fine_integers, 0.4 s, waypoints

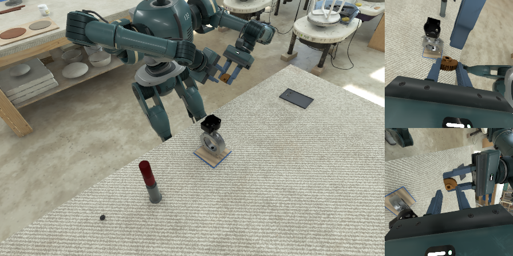R 430 -36 319, 0 70 -71, 0 71 70, 32. L 426 8 278, 0 -68 -73, -100 -7 6, 35. Base. Camera 974 -567 836, -56 40 -73, 63 78 -5
43049,-3618,31940,-43,-29010,-11946,3244,42582,827,27775,18509,-16882,6731,3520,0,0,0

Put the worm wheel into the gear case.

43026,-3641,31940,-41,-29010,-11948,3244,42229,686,28575,17637,-17618,7252,2642,-1,17,2
